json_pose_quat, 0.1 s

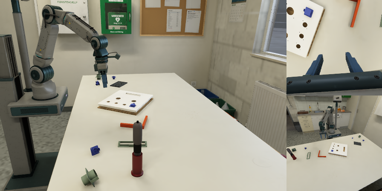R 457 -284 219, 9 0 -100, -6 -100 0, 57. Base. Camera 452 -1445 569, 18 92 -34, 98 -18 2
{"arm": {"position": [0.457, -0.284, 0.219], "rotation": [0.000, 0.998, -0.031, 0.047], "gripper": 0.057}, "base": [0.000, 0.000, 0.000]}

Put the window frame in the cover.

{"arm": {"position": [0.473, -0.329, 0.197], "rotation": [0.002, 0.997, -0.040, 0.060]}}
